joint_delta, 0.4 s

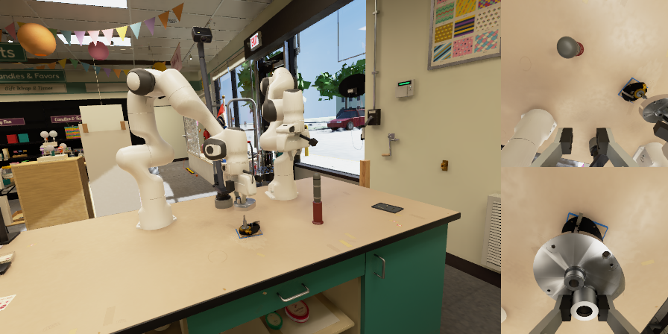R joints 16 4 27 145 -4 32 -53, 393 -42 915, -1 -1 -100, 99 16 -1, 27. L joints 26 -32 -4 156 -3 56 45, 388 230 1051, 0 0 -100, 35 -94 0, 26. Camera 1318 -375 1227, -91 38 -18, 40 91 -7

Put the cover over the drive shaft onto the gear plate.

R513543495495466465569473 L500500501500499500501500
